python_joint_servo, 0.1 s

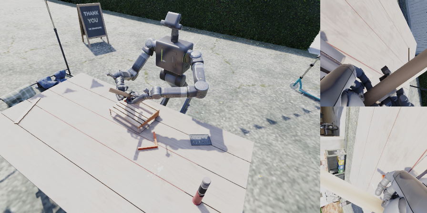R joints 42 12 -21 89 65 -55 104, 607 5 260, 17 96 22, 67 5 -74, 25, tips 16 19 107, 17 74 108, 6 44 68, -10 41 60, -22 40 54. L joints 76 38 -82 91 98 -24 106, 571 -13 224, 1 -100 1, -68 0 73, 11, tips 17 -28 106, 18 -65 107, 6 -45 63, -10 -43 56, -22 -42 51. Torso joints 273. Base. Camera 1237 714 948, -64 -42 -65, -59 81 5
right.servo_j([0.728, 0.218, -0.374, 1.545, 1.141, -0.962, 1.823])
right.gripper.move(0.025)
right.move_thumb(0.016, 0.019, 0.107)
right.move_index(0.017, 0.074, 0.108)
right.move_middle(0.006, 0.044, 0.068)
right.move_ring(-0.010, 0.041, 0.060)
right.move_little(-0.022, 0.040, 0.054)
left.servo_j([1.318, 0.662, -1.440, 1.586, 1.710, -0.421, 1.859])
left.gripper.move(0.011)
left.move_thumb(0.017, -0.028, 0.106)
left.move_index(0.018, -0.065, 0.107)
left.move_middle(0.006, -0.045, 0.063)
left.move_ring(-0.010, -0.043, 0.056)
left.move_little(-0.022, -0.042, 0.051)
torso.move(0.273)
base.move(0.000, 0.000, 0.000)

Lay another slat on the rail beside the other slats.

right.move_index(0.017, 0.073, 0.108)
right.move_middle(0.006, 0.044, 0.074)
right.move_ring(-0.010, 0.041, 0.062)
right.move_little(-0.021, 0.039, 0.057)
left.gripper.move(0.000)
left.move_thumb(0.017, -0.035, 0.103)
left.move_index(0.019, -0.056, 0.104)
left.move_little(-0.021, -0.042, 0.050)
